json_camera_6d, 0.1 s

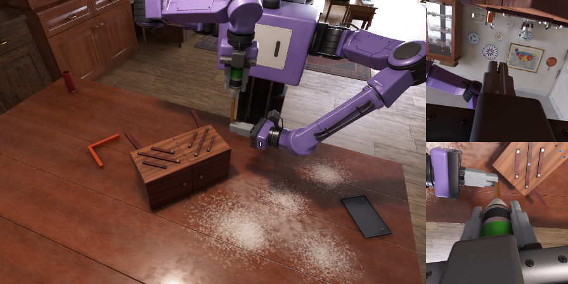R 64 -162 760, -4 73 68, -99 -11 6, 37. L 69 -48 861, -88 -24 42, -47 60 -65, 2. Base. Camera 785, 3 -72 -69
{"right": {"position": [0.064, -0.162, 0.760], "rotation": [-0.119, 0.673, -0.730, -0.992, -0.107, 0.063], "gripper": 0.037}, "left": {"position": [0.069, -0.048, 0.861], "rotation": [0.094, 0.767, 0.635, -0.470, 0.597, -0.650], "gripper": 0.002}, "base": [0.000, 0.000, 0.000]}

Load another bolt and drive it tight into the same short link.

{"right": {"position": [0.064, -0.163, 0.760], "rotation": [-0.119, 0.673, -0.730, -0.992, -0.107, 0.063], "gripper": 0.027}, "left": {"position": [0.068, -0.049, 0.861], "rotation": [0.097, 0.767, 0.634, -0.470, 0.597, -0.650], "gripper": 0.000}, "base": [0.000, 0.000, 0.000]}
